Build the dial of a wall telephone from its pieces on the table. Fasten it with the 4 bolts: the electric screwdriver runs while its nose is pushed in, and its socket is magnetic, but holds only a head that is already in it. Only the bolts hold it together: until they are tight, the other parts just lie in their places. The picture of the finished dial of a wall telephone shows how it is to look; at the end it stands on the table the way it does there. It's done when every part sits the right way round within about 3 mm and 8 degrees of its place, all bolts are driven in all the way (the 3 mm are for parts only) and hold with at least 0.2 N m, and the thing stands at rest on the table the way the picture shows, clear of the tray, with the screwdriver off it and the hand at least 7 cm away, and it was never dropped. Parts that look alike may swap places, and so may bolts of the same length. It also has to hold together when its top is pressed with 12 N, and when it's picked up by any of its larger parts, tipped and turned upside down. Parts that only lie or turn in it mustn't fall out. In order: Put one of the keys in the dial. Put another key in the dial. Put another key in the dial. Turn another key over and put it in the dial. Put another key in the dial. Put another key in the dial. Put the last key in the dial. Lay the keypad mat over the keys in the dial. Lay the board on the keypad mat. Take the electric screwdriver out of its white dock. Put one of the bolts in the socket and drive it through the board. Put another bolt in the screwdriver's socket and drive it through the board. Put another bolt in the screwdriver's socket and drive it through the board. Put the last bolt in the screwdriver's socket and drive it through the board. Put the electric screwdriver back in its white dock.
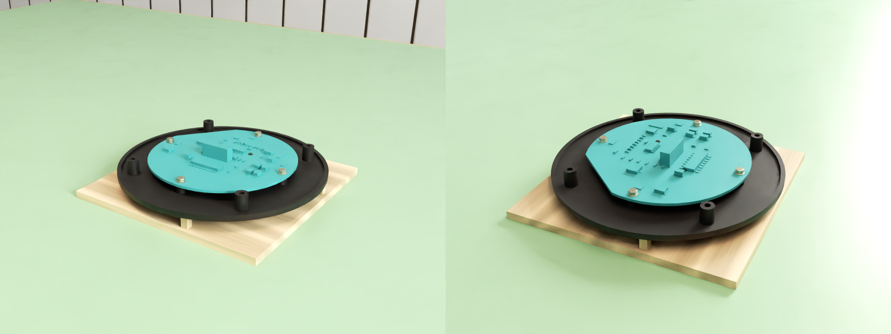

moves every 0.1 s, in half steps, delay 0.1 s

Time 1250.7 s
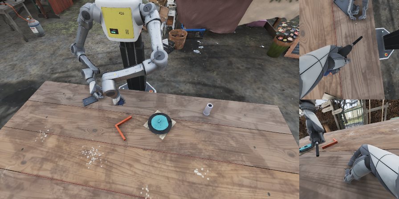C551 R402712437572567484481498402005t517536622i519566624m507547580r489545574e328671546 L457690409567562540566425506000t525420622i525416602m506446585r487458580e514624433

Rr500499497
hold
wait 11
Rt500501500i500499500
R500486503
R498468506500502503500
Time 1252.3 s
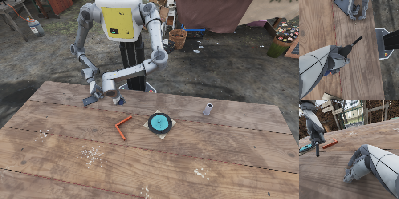C551 R402712437573567484481498402005t517536622i519566624m507547580r489544572e327671546 L457690409567562540566425506000t525420622i525416602m506446585r487458580e514624433

R494458510502510510500e496498507
R490460515504518520500
R491468516506524527500
R492476515507526528500
R494482513509526526500
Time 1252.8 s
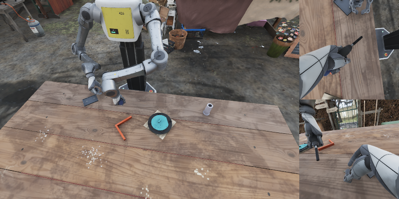C551 R400704439564574480473497404004t517536622i519565624m507547580r489544572e330672549 L457690409567562540566425506000t525420622i525416602m506446585r487458580e514624433

R494486513512526526500
R494490513512526526500
R494490513513526528500
R495494512514526526500
R495494512516526524500
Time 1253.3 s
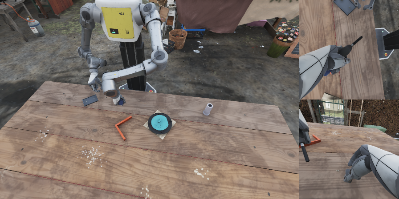C551 R396701442537589475449497414004t517536622i519565624m507547580r489544572e341679547 L457690409567562540566425506000t525420622i525416602m506446585r487458580e514624433

R495500512514520520500
R495506509511514515500
R496506507506508508500
R499502504e501500487
hold
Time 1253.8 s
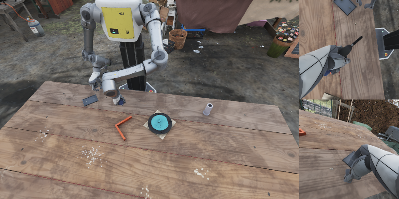C551 R394701444520596479436496423004t517536622i519565624m507547580r489544572e350683542 L457690409567563540566425506000t525420622i525416602m506446585r487458580e514624433

hold
hold
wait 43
Rt500501500i500499500
R507506498500504500500t501504500i501495500
R517514493500508500500t501505500
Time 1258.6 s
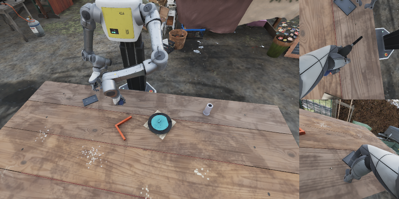C551 R394701445519596480436496423003t517537622i519565624m507547580r489544572e350683541 L457690409567562540566425506000t525420622i525416602m506446585r487458580e514624433

R524516491500516500500t501505500i500494500
R525516490498524499500t501505500i500494500
R525514490497530500500t501505500
R524514491497534500500t500503499i500497498r500500499
R522514493498536499500t500506498i501494497m500500497r500500497e565512480
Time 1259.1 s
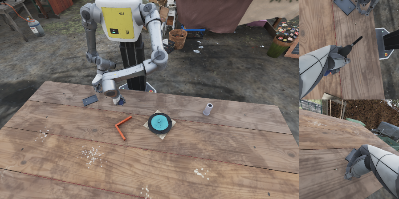C551 R399706442516596476424497435000t518543623i519557625m507547580r489544572e362687539 L457690409567563540566425506000t525420622i525416602m506446585r487458580e514624433

R521514492498536499500t500506498r500500497
R518514492497534500500i501494497m500500496r500500497
R517514493497532500500m500500497r500500497
R515516495500526500500m500500497r500500497
R513516498500520500500m500500497r500500497
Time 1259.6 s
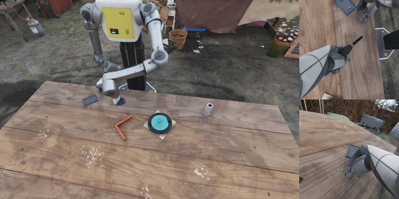C551 R404710439508595470408496462000t519544623i520556624m507547576r489544568e378689535 L457690409567563540566425506000t525420622i525416602m506446585r487458580e514624433

R507514498m500500497r500500497
R502512501m500500497r500501497
R500508500m500500497
R498504499m500501497r500501498
R499500492r500501499
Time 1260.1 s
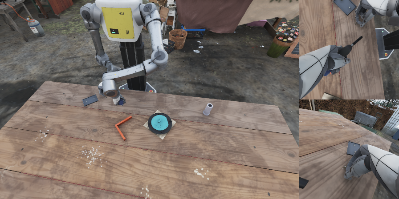C551 R406714438506595470405496470000t519544623i520556624m507548571r489545563e383689534 L457690409567563540566425506000t525420622i525416602m506446585r487458580e514624433

R499500486e497496479
R500498484
R500498484
R502500486
R502500489
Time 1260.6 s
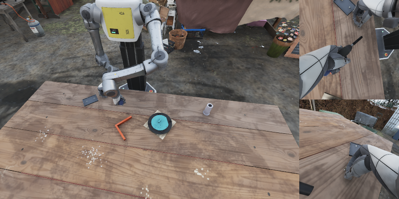C551 R406714435506595470405496470000t519544623i520556624m507549569r489546562e383688530 L457690409567563540566425506000t525420622i525416602m506446585r487458580e514624433

R506498490
R512498489
R512498489
R509498489
R504496495
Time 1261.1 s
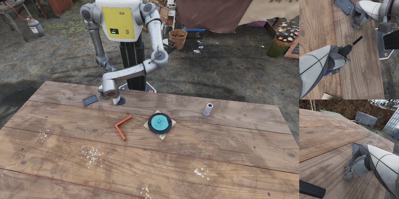C551 R408714431506595470405496470000t519544623i520556624m507549569r489546562e385688527 L457690409567563540566425506000t525420622i525416602m506446585r487458580e514624433

R502490501
R499484507497502497500t500504498i501496498m500499502r500500501
R499480507494504498500t500498499i500502499m499501504r500499505
R498484509490508494500t499493500i499507500m499499505r500497507
R498490511484512491500t499492500i499508500m499499509r500498507e497504519
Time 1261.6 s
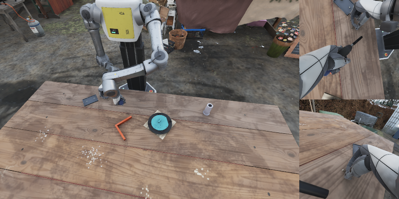C551 R408712430506595469404497471000t519544622i520556624m507548570r489546563e386688527 L457690409567563540566425506000t525420622i525416602m506446585r487458580e514624433

R498496514480514490500m500499507r500499505
R497498516478514489500m500499504
R497502519481512491500m500500502
R497504519487510494500
R498502514493506496500
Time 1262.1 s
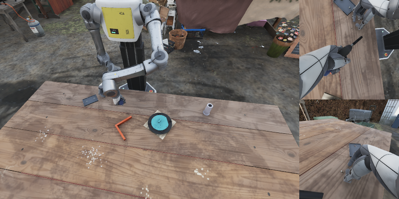C551 R408710433510587452402502483003t517536622i519565624m507547580r489543571e386689535 L457690409567563540566425506000t525420622i525416602m506446585r487458580e514624433

R499502507
hold
hold
hold
hold
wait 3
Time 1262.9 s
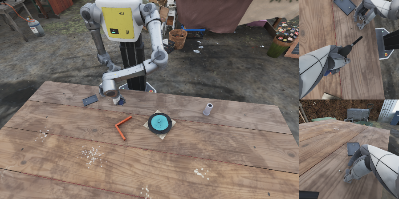C551 R408711435510586449401503485004t517536622i519565624m507547580r489543571e386689537 L457690409567563540566425506000t525420622i525416602m506446585r487458580e514624433

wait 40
R504500495500498500500
R512504481500494500500
R515512474498490499500
R514520478498486499500
R509518487499488502500
R504510495
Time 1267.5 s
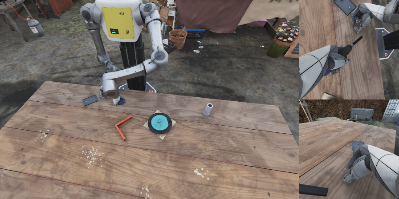C551 R411714430514585450402503479004t517536622i519565624m507547580r489543571e386689534 L457690409567563540566425506000t525420622i525416602m506446585r487458579e514624433

hold
R500502503
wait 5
Rt500501500i499500500
hold
Ri499500501
hold
hold
hold
hold
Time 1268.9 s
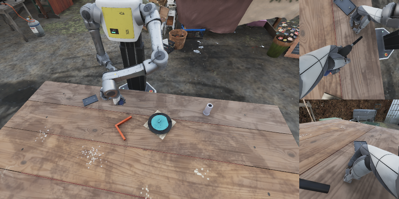C551 R411715429514585450403502476003t517537622i518565624m507547580r489543571e385689534 L457690409567563540566425506000t525420622i525416602m506446585r487458579e514624433

hold
Rt500499500
hold
Ri499501501
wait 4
Rt500503500i500497500
Rt501504500i501495500
Rt501504500
Rt501505500i501495500
Rt501504500i500496500
Rt501504500i500496500
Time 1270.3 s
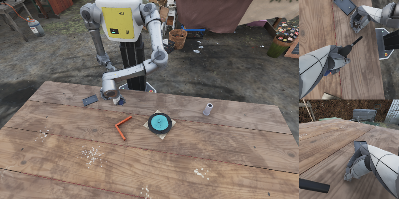C551 R411715429514585450403502476000t518541622i520559624m507547580r489543571e385689534 L457690409567563540566425506000t525420622i525416602m506446585r487458579e514624433

Rt499500500i499500500
Rt500503499i500497499m500500499r500500499
Rt501506498i501494497m500500496r500500497
hold
Rt500505498m500500496r500500497
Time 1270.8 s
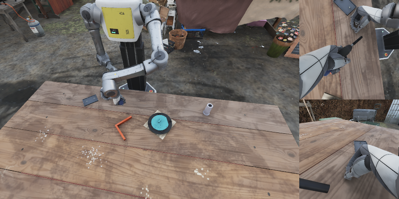C551 R411715429514585450403502476000t519544622i520557623m507547579r489543570e385689534 L457690409567563540566425506000t525420622i525416602m506446585r487458579e514624433

Rt500505498m500500497r500500497
Rt500505498m500500497r500500497
Rt500505498m500500497r500500497
Rt500505498m500500497r500501497
Rt500505498m500500497r500501497
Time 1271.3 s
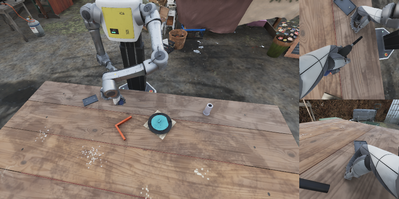C551 R411715429514585450403502476000t519544622i520557623m507547573r489543565e385689534 L457690409567563540566425506000t525420622i525416602m506446585r487458579e514624433

Rt500505498m500500497r500501497
Rt500505498m500500497
Rt500505498m500501498r500501498
Rt500505498m500501498
Rt500505498m500501499r500502499
Rt500505498m500501499
Rt500505498
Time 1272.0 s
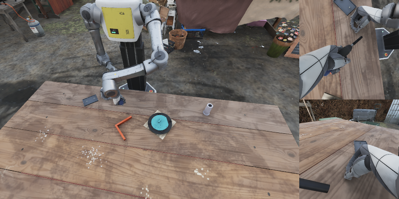C551 R411715429514585450403502476000t519544622i520557623m507549567r489547560e385689534 L457690409567563540566425506000t525420622i525416602m506446585r487458579e514624433

Rt500505498
Rt500505498
Rt500505498
Rt500505498
Rt500505498
Rt500505498
Rt500505498
Rt500505498
R497494503t500505498
R497488503t500505498e492500493
R499482502t500505498
R500478500t500505498
R500480503t500505498
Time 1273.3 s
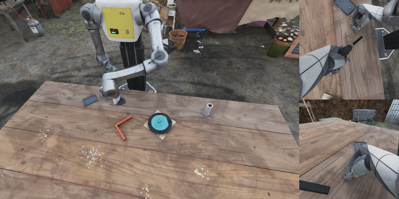C551 R411713429514585450403502476000t519544622i520557623m507549567r489547560e384689533 L457690409567563540566425506000t525420622i525416602m506446585r487458579e514624433

R500484503t500505498
R500490503t500505498
Rt500505498
Rt500505498
Rt500505498
Rt500505498
Rt500505498
Rt500505498
Rt500505498
Rt500505498
Rt500505498
Rt500505498
Rt500505498
Rt500505498
Rt500505498
Rt500505498
Rt500505498
Rt500505498
Rt500505498
Rt500505498
Rt500505498
Rt500505498
Rt500505498
Rt500505498
Rt500505498
Rt500505498
Rt500505498
Rt500505498
Rt500505498
Rt500505498
Rt500505498
Rt500505498
Rt500505498
Rt500505498
Rt500505498
Rt500505498
Rt500505498
Rt500505498
R492496506498500499500t500505498 L495484503
R481494513496498499500t500505498 L487466502
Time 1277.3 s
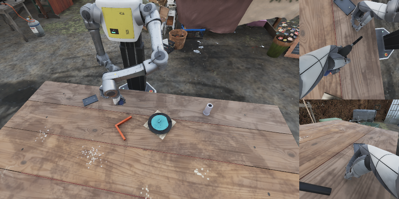C551 R411710429514585450403502476000t519544622i520557623m507549567r489547560e385689533 L457690409567563540566425506000t525420622i525416602m506446585r487458579e514624433

R467496522489494498500t500505498e444500528 L460466503
R455502530480490496500t500505498 L427480505
R448510534477488493500t500505498e410492562 L404506506
R451514537477488493500t500505498 L400530508
R462516531480490496500t500505498 L412552506
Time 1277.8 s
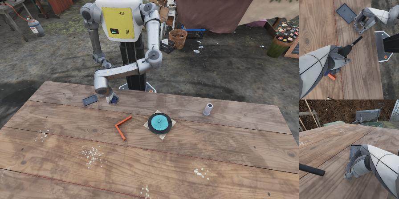C551 R402710435520578441405502470000t519544622i520557623m507549567r489547560e370689544 L444686409567562540566425506000t525420622i525416602m506446585r487458579e502623431

R476518524487494497500t500505498 L428566503
R488514514493498499500t500505498 L452564500
Rt500505498 L476554500i500507498
R502500501498500499500t500505498 L492532501
Rt500505498 L499512502
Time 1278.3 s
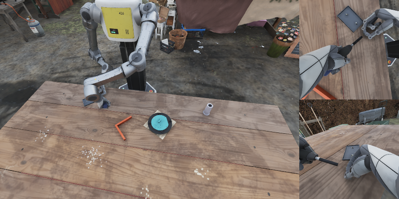C551 R396714439525571434406501466000t519544622i520557623m507549567r489547560e361686553 L427700410567562541566425505000t525420622i525416602m506446585r487458579e480629436

Rt500505498
Rt500505498
Rt500505498
Rt500505498
Rt500505498
Rt500505498
Rt500505498
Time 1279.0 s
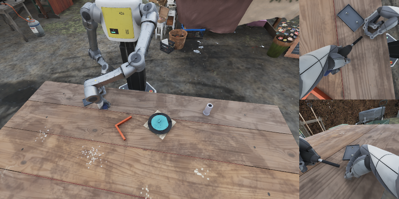C551 R396714439525571434406501466000t519544622i520557623m507549567r489547560e361686554 L426703410567562540566425506000t525420622i525416602m506446585r487458579e479630437

Rt500505498
Rt500505498
Rt500505498
Rt500505498
Rt500505498
Rt500505498
Rt500505498
Rt500505498
Rt500505498
Rt500505498
Rt500505498
Rt500505498
Rt500505498
Rt500505498
Rt500505498
Rt500505498
Rt500505498
Rt500505498
Rt500505498
Rt500505498
Rt500505498
Rt500505498
Rt500505498
Rt500505498
Rt500505498
Rt500505498
Rt500505498
Rt500505498
Rt500505498
Rt500505498
Rt500505498
Rt500505498
Rt500505498
Rt500505498
Rt500505498
Rt500505498
Rt500505498
Rt500505498
Rt500505498
Rt500505498
Rt500505498
Rt500505498
Rt500505498
Rt500505498
Rt500505498
Rt500505498
Rt500505498 L496500510
Rt500505498 L491502522
Rt500505498 L490502523
Rt500505498 L495500514
R500496503t500505498 L498500509
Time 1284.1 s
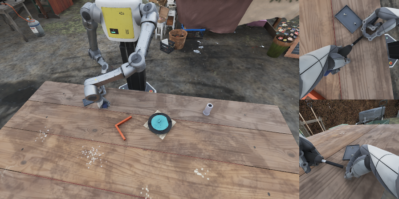C551 R397714439525571434406501466000t519544622i520557623m507549567r489547560e361686553 L425704413567562540566425506000t525420622i525416602m506446585r487458579e479631437

Rt500505498 L500500506
Rt500505498 L500498506
R502500501t500505498
R502498501t500505498
Rt500505498
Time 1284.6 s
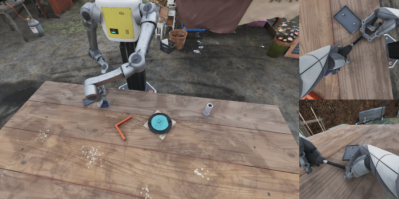C551 R396714439525571434406501466000t519544622i520557623m507549567r489547560e361686554 L424704414567563540566425506000t525420622i525416602m506446585r487458579e479631437

Rt500505498
Rt500505498
Rt500505498
Rt500505498
Rt500505498
Rt500505498
Rt500505498
Rt501508497i502492496
Rt501509497
Rt501509497
Rt501509497i501491496
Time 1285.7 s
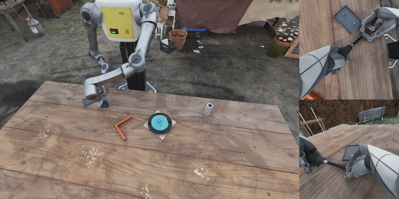C551 R396714439525571434406501466000t519544622i520557623m507549567r489547560e361686554 L424704414567562540566425506000t525420622i525416602m506446585r487458579e479631437

Rt501509496
Rt501509496
Rt501510496i501490495
Rt501510496
Rt501510496
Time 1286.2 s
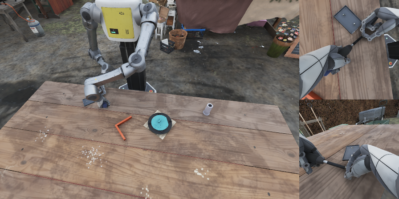C551 R396714439525571434406501466000t519545622i521556624m507549567r489547560e361686554 L424704414567562540566425506000t525420622i525416602m506446585r487458579e479631437

Rt501510496
Rt501510496 L500498503
Rt501510496 L499498504
Rt501510496 L498498506498502499500
Rt501510496 L495496509m499501496
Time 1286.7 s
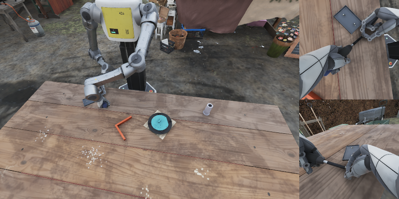C551 R396714439525571434406501466000t519545622i521556624m507549567r489547560e361686554 L424704414567562540566425506000t525420622i525416602m506446585r487458579e479631437

Rt501510495 L492494512496504499500
Rt501510495 L491494513494504498500
Rt501510496 L490494515494506495500
Rt501510496 L491494513495506496500
Rt501510496
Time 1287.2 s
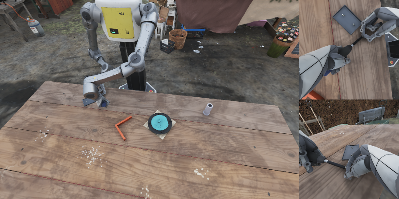C551 R396714440525571434406501466000t519545622i521556624m507549567r489547560e361686554 L423704415570562537564423508000t524420622i525417602m505447585r487458579e478631438

R505496497t501510496 L499496504498504499500
R505496497t501511495 L501494498
Rt501511495 L501490496
Rt501510495 L501488496497504500500
Rt501510495 L501488496496506499500
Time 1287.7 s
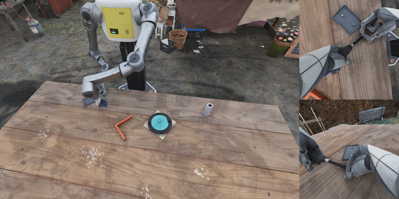C551 R396714439525571434406501466000t519545623i521556624m507549567r489547560e361686554 L422702414571561535563423508000t524420622i525417602m505447585r487458579e477630437

Rt501510495 L501490498497504497500
Rt501510495 L499492502497502497500
R500498503t501510495 L499494504
Rt501510495 L498498509
Rt501510495 L499500510500500503500
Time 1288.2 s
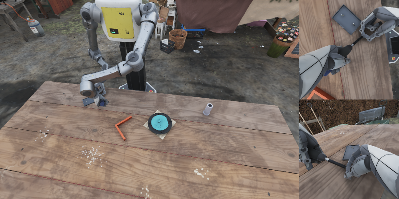C551 R396714439525571434406501466000t519545623i521556624m507549567r489547560e361686554 L422701414573560532561421509000t524420622i525417602m505447585r487458579e476629437

Rt501510495 L497502513
Rt501510495 L497504513e494498500
Rt501510495 L497504513
Rt501510495
Rt501510495 L499500507
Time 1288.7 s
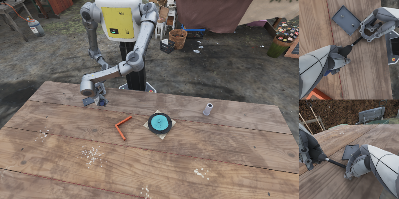C551 R396714440525571434406501466000t519545623i521556624m507549567r489547560e361686554 L421702415572561532562422509000t524420622i525417602m505447585r487458579e476629437

R505496497t501511495 L502496501
R505494497t501511495e495502488 L503494500
R505496497t501511495 L503494497
R503496497t501511495 L503494497
Rt501511495
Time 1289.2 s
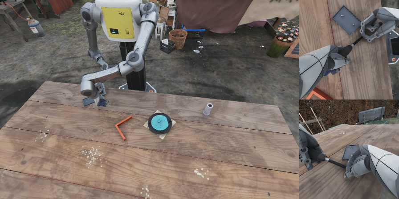C551 R396714440525571434406501466000t519545623i521556624m507549567r489547560e360686553 L422701415572561532562422509000t524420622i525417602m505447585r487458579e476629437

R502496501t501511495
Rt501511495
Rt501511495
Rt501511495
Rt501511495
Rt501511495
Rt501510495i500492495
Rt501508496i499494497
Rt501507497i500495498
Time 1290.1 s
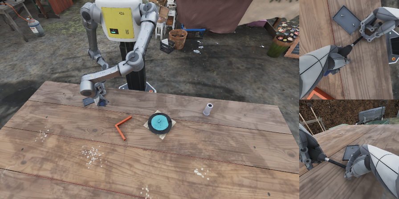C551 R396714439525571434406501466000t519545623i521556624m507549567r489547560e360686553 L422701414573561532562422509000t524420622i525417602m505447585r487458579e476628437

Rt501506497i501496498
Ri501496498m500500501
Rt500505498m500499502r500499501
Ri500497499m500499503r500499502
hold
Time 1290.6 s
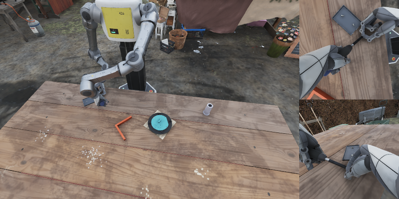C551 R396714439525571434406501466000t519545623i520556624m507548569r489546561e360686553 L422701414573561532561422509000t524420622i525417602m505447585r487458579e476628437

Rt500504498m500500502r500499502
Rt500504498m500500502r500499502
Rt500504498i500498499m500500502
Rt500504498
Rt500504498m500500501r500500501 L503496500
Rt500504498m500500501 L505492497
Rt500504498 L509494492502500504500
Rt500504498 L513498488505498507500
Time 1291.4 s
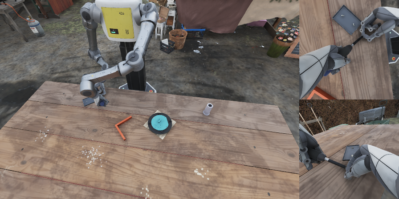C551 R396714439525571434406501466000t519544623i520556624m507547572r489545565e360686553 L422700413573561532562422508000t524420622i525417602m505447585r487458579e476628437

Rt500504499i501497499m500500501 L519502485509494508500
R502500501t500503499 L520502480509494508500
Ri500497499 L515500486505496507500
Ri500498499m500500501r500500501 L507498495502498504500
Rm500500502r500500502
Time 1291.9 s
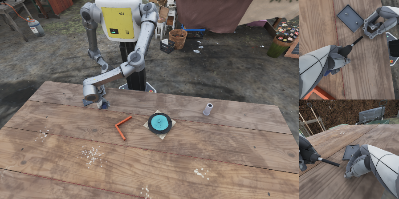C551 R396714439525571434406501466000t519546622i520555624m507547573r489545565e360686553 L426702410568562538565424506000t524420622i525417602m505447585r487458579e478628436

hold
hold
hold
hold
hold
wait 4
